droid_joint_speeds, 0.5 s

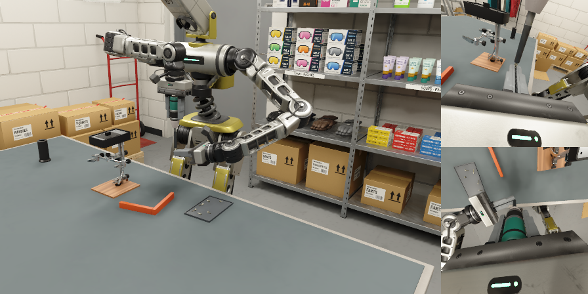R joints 103 -4 -94 82 -77 87 -95, 382 105 271, 1 0 -100, 0 -100 0, 34. L joints 25 57 -55 97 -32 49 -105, 382 116 135, 8 -98 -17, -100 -8 0, 2. Torso joints 433. Base. Camera 1419 835 595, -83 -44 -33, -48 88 2

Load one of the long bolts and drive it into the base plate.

[-0.02, -0.01, -0.01, -0.02, -0.01, -0.01, -0.01, 1.00, 0.00, 0.00, 0.00, 0.00, 0.00, 0.00, 0.00, 1.00, 0.000, 0.000, 0.000, 0.000]
